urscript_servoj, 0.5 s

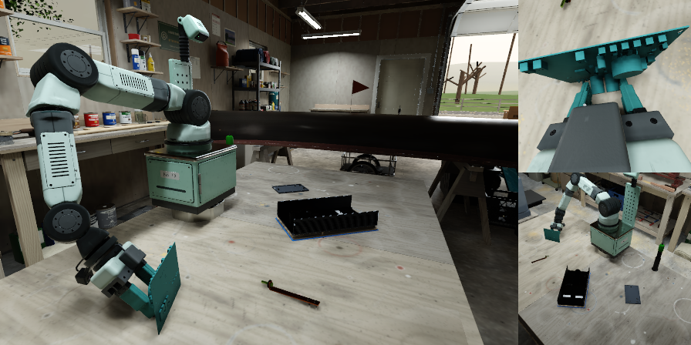R joints 99 72 26 95 28 35 -136, 225 -442 20, 62 28 -73, 41 -91 0, 53. Camera 613 -800 418, -40 88 -26, 91 42 1
servoj([1.7258, 1.2586, 0.4496, 1.6647, 0.4822, 0.6048, -2.3803])
rq_move(113)

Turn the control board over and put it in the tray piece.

servoj([1.7285, 1.2373, 0.4536, 1.6810, 0.4837, 0.6067, -2.3733])
rq_move(147)
